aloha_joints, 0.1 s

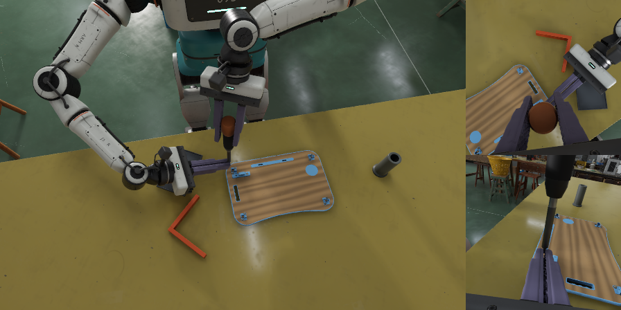R joints 65 46 -89 82 -30 57 -100, 449 -57 72, -16 91 -38, 99 17 0, 2. L joints 122 11 -104 99 -78 69 -117, 458 -49 247, 33 -15 -93, -41 -91 0, 34. Torso joints 310. Base. Camera 806 -93 871, -43 7 -90, 16 99 0
[2.133, 0.189, -1.812, 1.733, -1.369, 1.197, -2.049, 0.27, 1.130, 0.807, -1.560, 1.431, -0.523, 0.998, -1.743, 0.01, 0.310, 0.000, 0.000, 0.000]

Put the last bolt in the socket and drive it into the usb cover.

[2.100, 0.225, -1.786, 1.741, -1.369, 1.181, -2.215, 0.19, 1.129, 0.807, -1.560, 1.430, -0.522, 0.999, -1.745, 0.00, 0.310, 0.000, 0.000, 0.000]
